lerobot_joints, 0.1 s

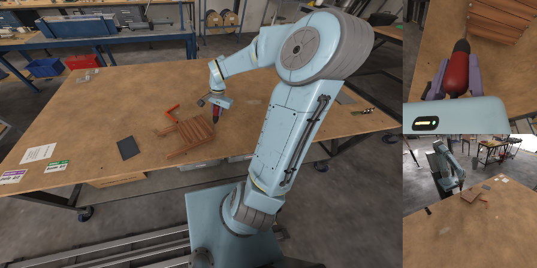R joints 32 20 40 112 -28 66 40, 476 17 229, -6 7 -100, 71 70 0, 31. Torso joints 456. Base. Camera 13 170 676, 60 -12 -79, -20 -98 0
{"j1.pos": 31.6, "j2.pos": 19.6, "j3.pos": 40.2, "j4.pos": 111.6, "j5.pos": -28.3, "j6.pos": 66.4, "j7.pos": 40.4, "grip.pos": 42, "t1.pos": 456.1, "forward.pos": 0.0, "left.pos": 0.0, "turn_left.pos": 0.0}

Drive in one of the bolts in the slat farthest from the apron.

{"j1.pos": 31.4, "j2.pos": 19.8, "j3.pos": 40.1, "j4.pos": 111.9, "j5.pos": -28.4, "j6.pos": 65.8, "j7.pos": 40.8, "grip.pos": 0, "t1.pos": 455.9, "forward.pos": 0.0, "left.pos": 0.0, "turn_left.pos": 0.0}
